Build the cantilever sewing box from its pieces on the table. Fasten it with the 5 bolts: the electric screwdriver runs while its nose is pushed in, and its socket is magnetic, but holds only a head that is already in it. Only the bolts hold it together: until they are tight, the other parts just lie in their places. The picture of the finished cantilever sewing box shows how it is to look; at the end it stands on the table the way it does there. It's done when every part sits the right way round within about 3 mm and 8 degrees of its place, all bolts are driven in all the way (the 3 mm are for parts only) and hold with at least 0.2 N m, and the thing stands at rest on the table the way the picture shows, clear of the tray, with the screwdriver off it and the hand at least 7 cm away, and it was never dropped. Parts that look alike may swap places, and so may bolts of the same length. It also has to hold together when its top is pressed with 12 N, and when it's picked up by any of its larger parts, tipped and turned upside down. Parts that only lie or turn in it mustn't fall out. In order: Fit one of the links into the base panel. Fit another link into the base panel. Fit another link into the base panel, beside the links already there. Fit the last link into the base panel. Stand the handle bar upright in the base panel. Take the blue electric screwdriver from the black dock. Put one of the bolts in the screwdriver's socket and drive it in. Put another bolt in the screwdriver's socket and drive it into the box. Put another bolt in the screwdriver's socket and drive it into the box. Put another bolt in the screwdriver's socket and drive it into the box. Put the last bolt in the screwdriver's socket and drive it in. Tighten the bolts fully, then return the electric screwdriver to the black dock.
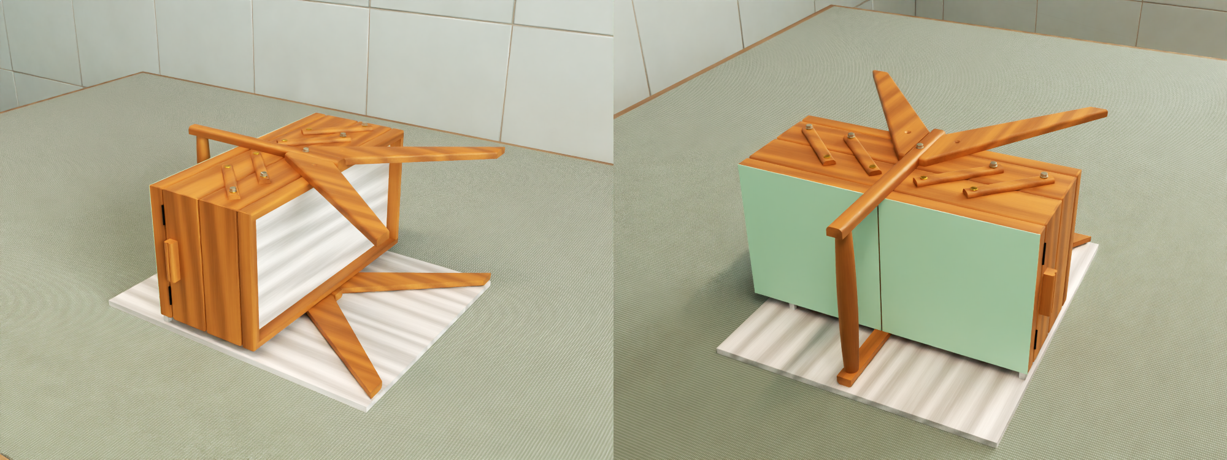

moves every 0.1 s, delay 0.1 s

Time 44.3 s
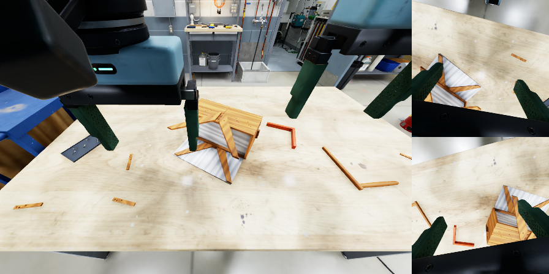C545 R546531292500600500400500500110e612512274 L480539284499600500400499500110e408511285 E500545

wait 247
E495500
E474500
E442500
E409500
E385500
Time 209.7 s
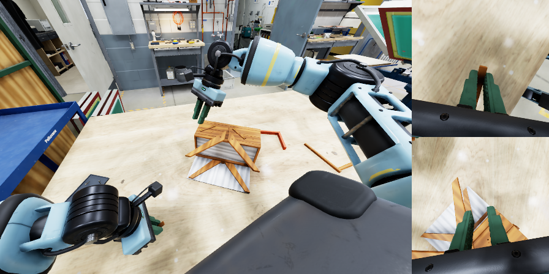C543 R490573349458588478434488574022e583536329 L465616279530594516561494421011e383562229 E470542

R484492465494491523500 L497485507498478483500
R483494464495491523500 L497485506497478483500
R484496463495492523500 L497486505496479482500
R483495463496492524500 L496484506496480482500
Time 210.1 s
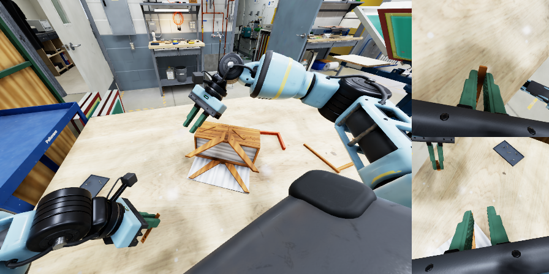C543 R484571336438571466431473567022e589542328 L464611281544587524578476442011e379565222 E470542

R482496464497493524500 L496484506495481481500
R481497466497495524500 L495484506493482481500
R480497468497495524500 L494485506493482481500
R479496469498496525500e497529498 L495485507492483480500
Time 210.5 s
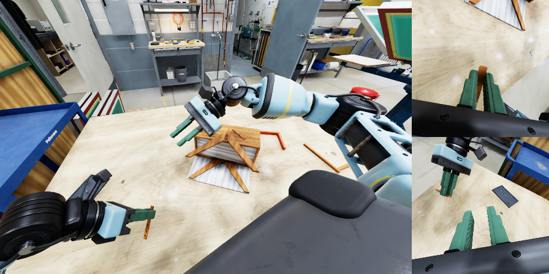C543 R476569320422543456438452562022e594553326 L462604284559574532581450469011e376568212 E470542

R478496470499497524500 L496485507491484479500e495504485
R478496471499498522500 L495485507491485479500
R477495472498499520500 L494484508490486479500
R477497476499500514500 L494485508489487478500
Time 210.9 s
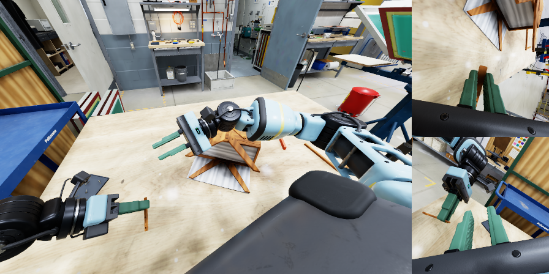C543 R467566306414513451456434560022e590566324 L460596287570559540565424497011e374569205 E470542

R478498481500500507500 L493484507489487478500
R482500486500500503500 L493485506488489477500
R488501492 L493485506488490477500
R494501497 L493485507487491477500
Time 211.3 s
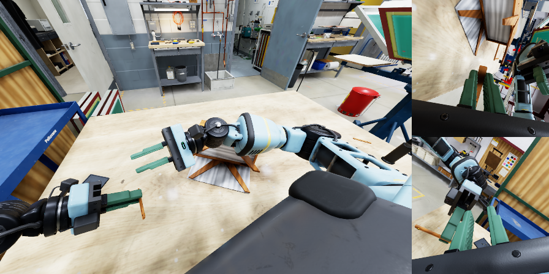C543 R457565297413500450465429561022e582575324 L457589290579541545534409522011e374572199 E470542

L493485507487492477500
L493486507487494477500
L493485507487495477500
L492485507487496478500
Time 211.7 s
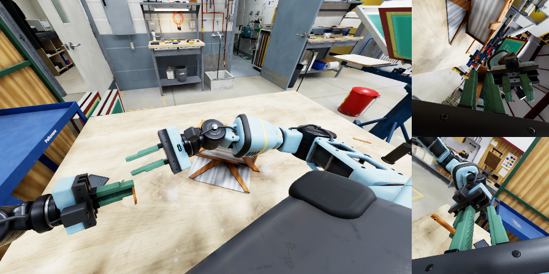C543 R456566297413500451465429561022e580575325 L454582293585521549498409542011e376577196 E470542

L492486507488497480500
L492486507490499483500
L492487507493500487500
L492488507495500492500
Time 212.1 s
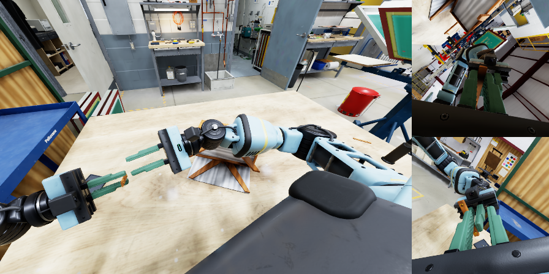C543 R456566297413500451465429561022e580575325 L450575297586504550470424557011e378581196 E470542

L494490506498500496500
L497494503499500498500
hold
hold
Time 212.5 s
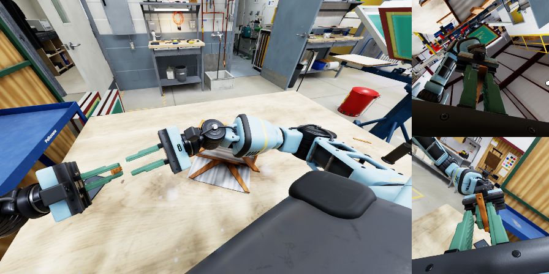C543 R456566297413500451465429561022e580575325 L447571299586499550464429561011e378582198 E470542

hold
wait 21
R499500499
R495500498499501501500
R490500496498502502500
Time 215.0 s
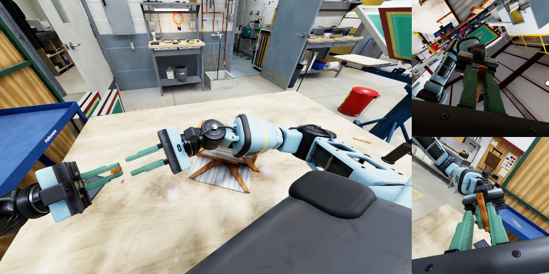C543 R455566296413500451466429561022e580575325 L447571299586499550464429561011e378582198 E470542

R487500495498503502500
R487500494
R489500495500501501500
R492500498
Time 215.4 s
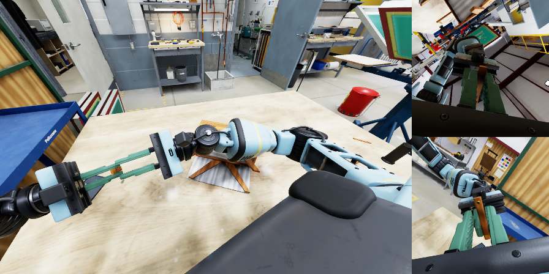C543 R450566294412497453469430564022e576577325 L447571299586499550464429561011e378582198 E470542

R496500499
hold
hold
R500500500500500500497
R500500500500500500508
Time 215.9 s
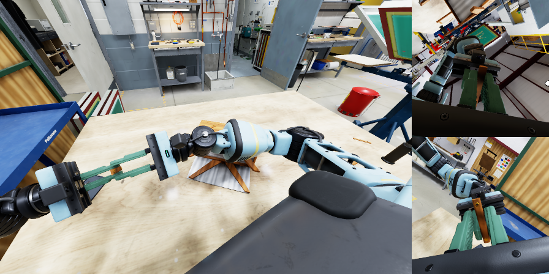C543 R448566294411496454470429564022e573577325 L447571299586499550464429561011e378582198 E470542

hold
R500500500500500500497
hold
R500500500500500500497
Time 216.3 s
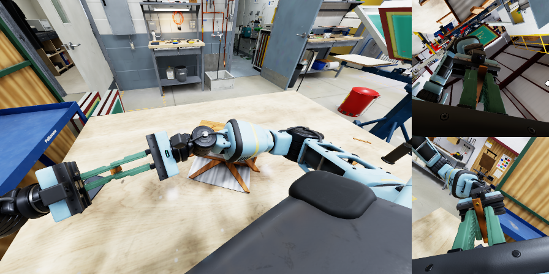C543 R448566293411496454470429564017e573577325 L447571299586499550464429561011e378582198 E470542

hold
R500500500500500500497
hold
R500500500500500500497
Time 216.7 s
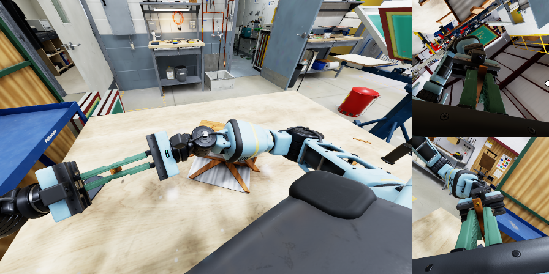C543 R448566293411496454470429564011e573577325 L447571299586499550464429561011e378582198 E470542

hold
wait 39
L500500500500500500515
L500500500500500500511
hold
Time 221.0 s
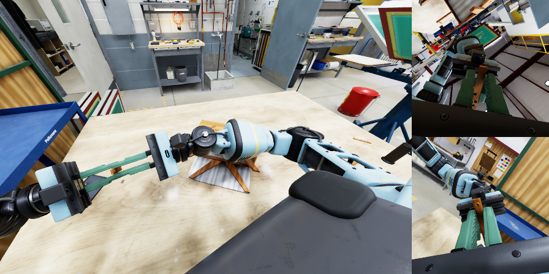C543 R448566293411496454470429564011e573577325 L447571299586499550464429561022e378582198 E470542

hold
hold
R505500503 L495501496
R514500508 L488501491
R522500513500500497500e524490499 L480501486498500504500
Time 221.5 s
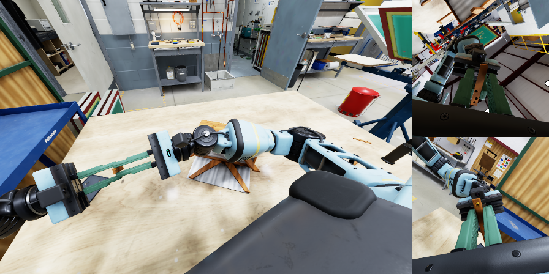C543 R450566295411496454470429564011e574577325 L446572298586499550464430561022e378581197 E470542

R528501518500500492500 L473502483495500509500
R530501522501500487500 L470503482492500514500
R530502524501500482500 L472505482489500519500
R529502526501501478500 L473506483488500522500
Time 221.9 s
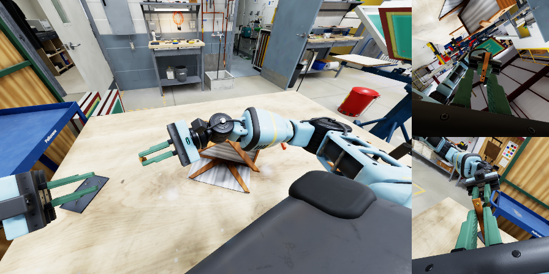C543 R462566303412510454460434563011e586568325 L434573290585518550475430567022e373573189 E470542

R528503528501502477500 L472507483487500523500
R527503529501503477500 L471507482487500523500
R527502530501504477500 L471506482487500523500
R525501531502505477500e505470499 L471506482487500522500
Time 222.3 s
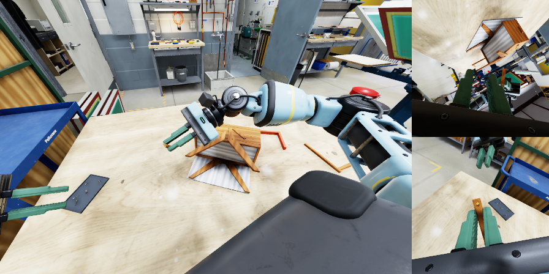C543 R475567315419540458442450565011e595551325 L422576282572554543497440580022e370559184 E470542

R524501531503505477500 L470506481487500522500
R523501531503506477500 L470506481487500523500
R523501531503506477500 L471504481487501523500
R523502532503507478500 L471504481487501523500e499485506
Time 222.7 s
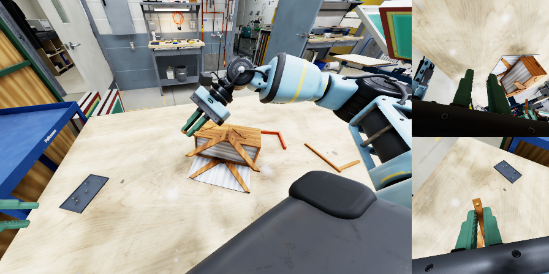C543 R486567329434567466434470569011e596540325 L409578274549582529515459590022e369551184 E470542

R522503533504507479500 L469506480487500522500
R522505534505508479500 L471506480487500521500
R522507535506508478500e485482503 L474504481488500521500
R521509535506508479500 L476501483490501518500e500493504
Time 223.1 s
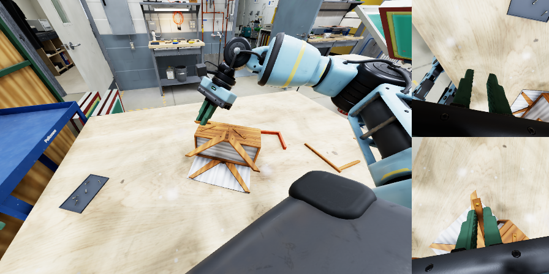C543 R496569344456587478436487576011e591533326 L396581265519598512524484596022e369546186 E470542

R520511534507509479500e481486504 L478500484492501513500
R519518532507509479500 L482502485494500508500e500501496
R516518532508509481500e479490503 L485498490498500505500
R515531527507508483500 L492503493e499504496
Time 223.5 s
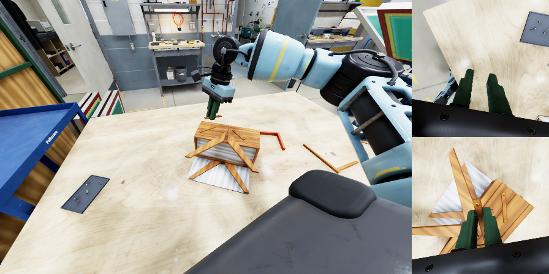C543 R506576361487599492446499584011e581527328 L386581258500600501526499597022e369545184 E470542

R511529522507506487500 L497497498
R507533514505504491500
R504533507
R501527501
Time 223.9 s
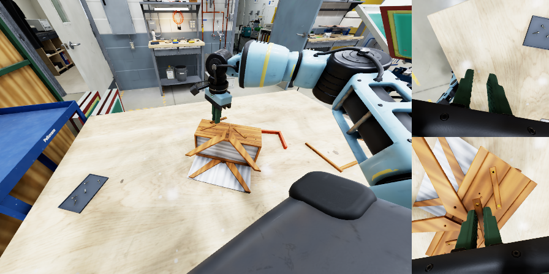C543 R510586367500600500452500588011e577527329 L386579257500600502526499597022e369543183 E470542

R499519499 L500501500
R498510499
R499504499
hold
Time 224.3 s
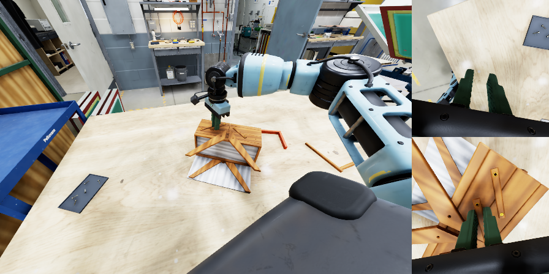C543 R510593367500600500452500588011e577531330 L386579257500600501526499597022e369543183 E470542

R500500500
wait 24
R500502501
R500504501
R500504501
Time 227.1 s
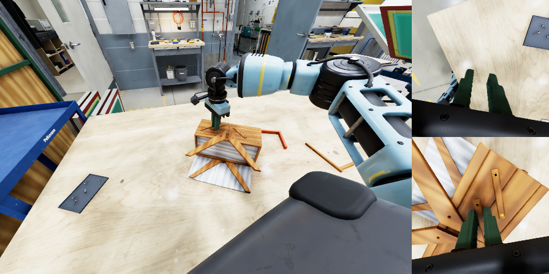C543 R510594367500600500452500588011e577531330 L386579257500600501526499597022e369543183 E470542

R499503501
R499504500
R500504500
R501503500
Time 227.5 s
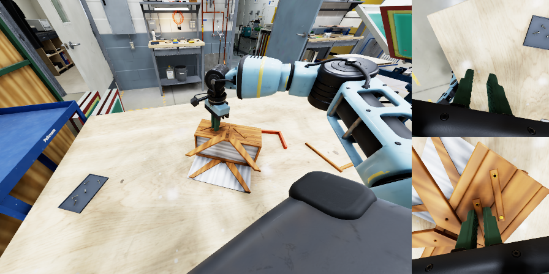C543 R510595367500600500452500588011e576532330 L386579257500600501526499597022e369543183 E470542

R501502500
R500502500
R500502500
R499502500
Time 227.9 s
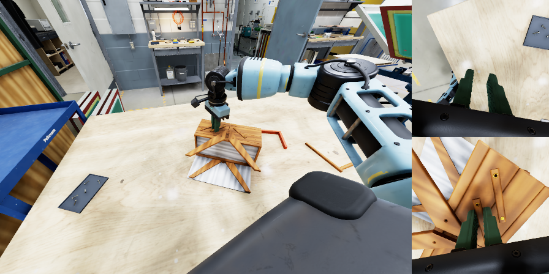C543 R510597367500600500452500588011e577532330 L386579257500600501526499597022e369543183 E470542

R499502500
R500500500
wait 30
R500500500500500500508
hold
hold
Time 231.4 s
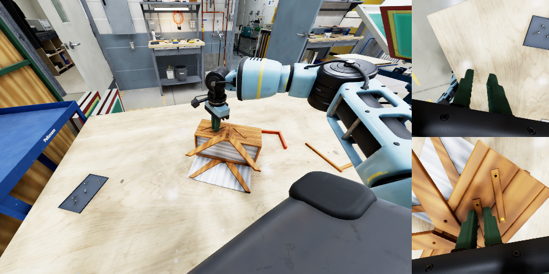C543 R510597367500600500452500588016e577532330 L386579257500600501526499597022e369543183 E470542

hold
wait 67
R500497500
R500489500
R501480499
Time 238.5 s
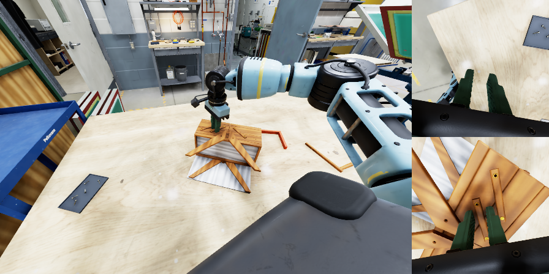C543 R510596367500600500452500588019e577532330 L386579257500600501526499597022e369543183 E470542

R503472497
R507467492
R515467483
R522470476
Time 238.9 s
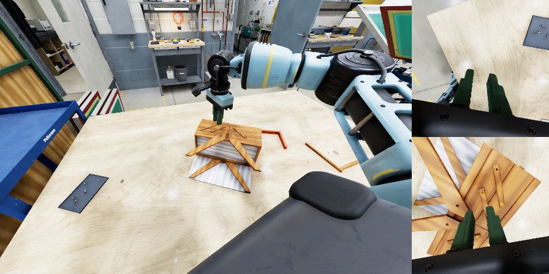C543 R512583365500600500452499588019e579528328 L386579257500600501526499597022e369543183 E470542

R526475472
R527480472e532493486
R526484474
R524488476
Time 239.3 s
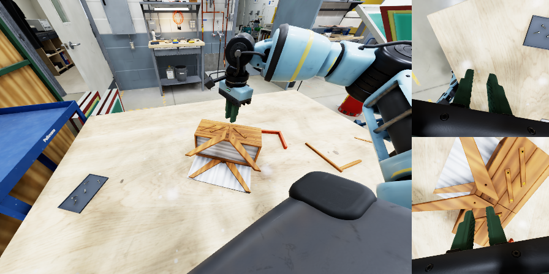C543 R525571352499600501452499588019e596524322 L386579257500600501526499597022e369543183 E470542

R520492479
R516494483
R512495487
R508497492
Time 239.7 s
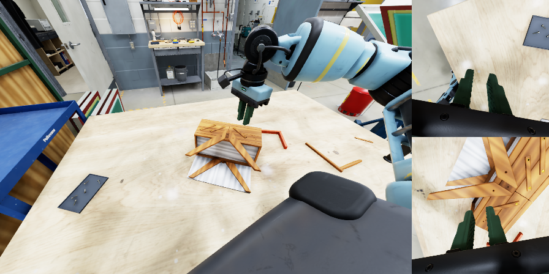C543 R532569344500600501452499588019e603525318 L386579257500600501526499597022e369543183 E470542

R504499496
hold
hold
hold
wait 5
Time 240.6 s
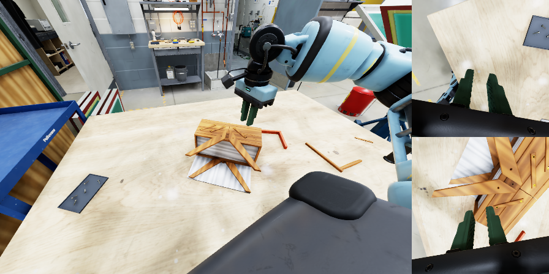C543 R533568343500600500452500588019e605525317 L386579257500600501526499597022e369543183 E470542

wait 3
B500499500
B500498499
B500496499
B500493499
B499491498
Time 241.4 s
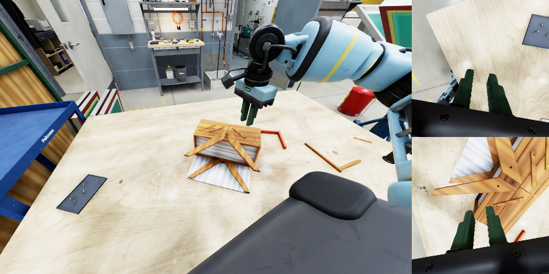C543 R533568343500600500452500588019e605525317 L386579257500600501526499597022e369543183 E470542

B499489497
B500487497
B500485497
B499483496
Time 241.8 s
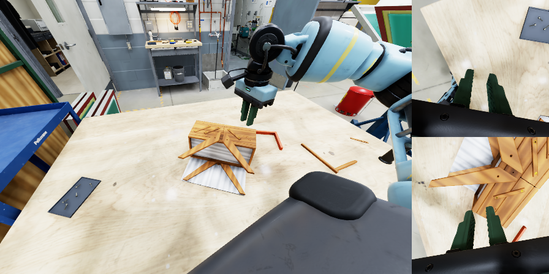C543 R533568343500600500452500588019e604525317 L386579257500600502526498597022e368543183 E470542

B499481496
B499480496
B499478495
B499476494
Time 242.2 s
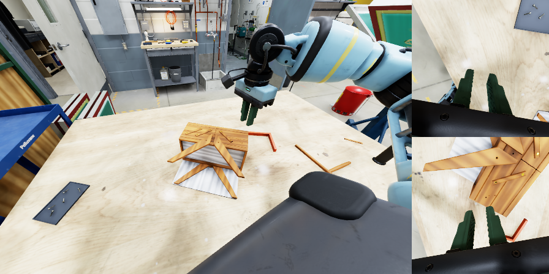C543 R533568343500600500452500588019e604525317 L386579257500600501526499597022e368543182 E470542

B499474494
B499473494
B499472494
B499470493
